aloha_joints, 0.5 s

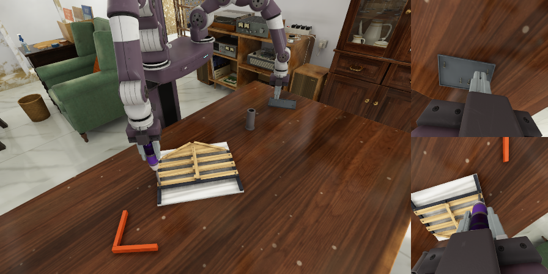R joints 54 32 28 91 0 27 0, 300 -514 936, 1 -2 -100, -81 -59 0, 35. L joints 11 52 33 72 3 23 -93, 481 263 818, 1 -2 -100, -98 -20 -1, 2. Torso joints 776. Base. Camera 753 -846 1423, -44 64 -63, 84 53 -5
[0.189, 0.902, 0.578, 1.253, 0.059, 0.408, -1.618, 0.02, 0.942, 0.556, 0.496, 1.597, 0.003, 0.469, -0.006, 0.37, 0.776, 0.000, 0.000, 0.000]

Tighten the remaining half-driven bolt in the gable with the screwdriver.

[0.189, 0.819, 0.580, 1.309, 0.087, 0.432, -1.603, 0.00, 0.998, 0.557, 0.498, 1.593, 0.130, 0.477, -0.174, 0.00, 0.776, 0.000, 0.000, 0.000]
